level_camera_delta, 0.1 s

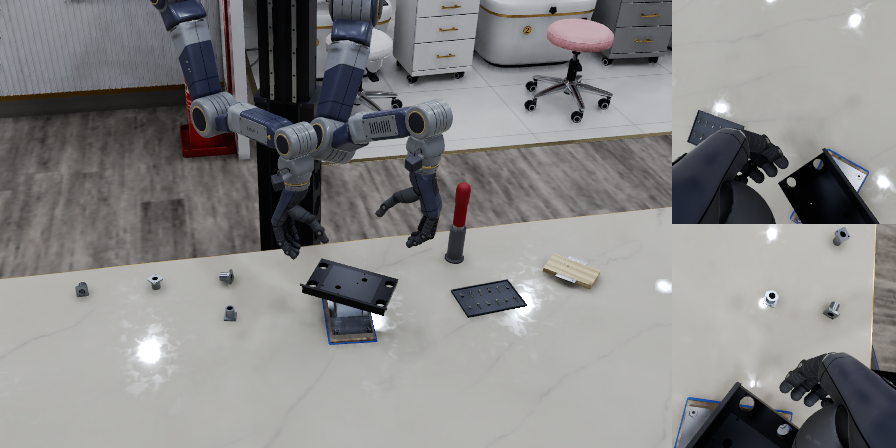R -39 979 1335, 56 79 -25, -76 61 20, 70, tips 15 5 125, 21 89 126, 4 89 125, -13 90 121, -27 91 108. L 143 880 1268, -60 79 13, -73 -61 30, 70, tips 15 -4 125, 21 -89 125, 4 -89 125, -13 -90 122, -27 -90 109. Base. Camera 1149, 1 57 82, 100 -2 0

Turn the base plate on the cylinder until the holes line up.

R499500500500500500501t500500500i500500499m500500501l500501500 L499500500500500500499t500500500i500501500m500500500r500500500l500498499 B500500505
